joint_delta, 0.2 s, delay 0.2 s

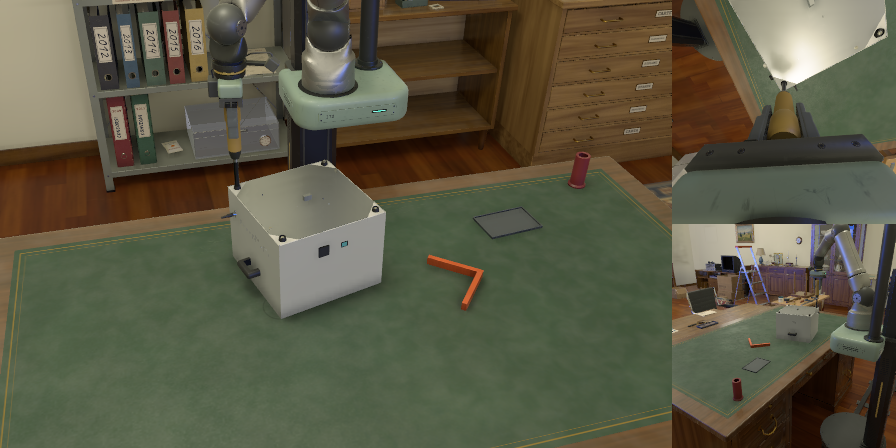R joints 21 28 -23 92 11 62 53, 461 -331 342, -1 0 -100, 99 -17 -1, 34. Torso joints 590. Base. Camera 1849 -535 1065, -78 25 -57, 29 96 2

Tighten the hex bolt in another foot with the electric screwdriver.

R494506492504508492498490 T501 B500500500
